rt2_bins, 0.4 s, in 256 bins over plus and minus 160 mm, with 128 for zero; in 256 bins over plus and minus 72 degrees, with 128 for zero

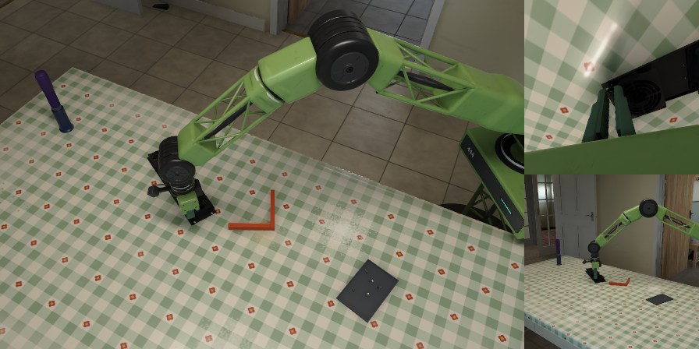R 1048 -32 27, -1 0 -100, 19 -98 0, 11. Base. Camera 979 693 1084, -12 -61 -78, -98 19 0

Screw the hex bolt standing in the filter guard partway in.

0 129 128 133 128 128 129 206 128 128 128
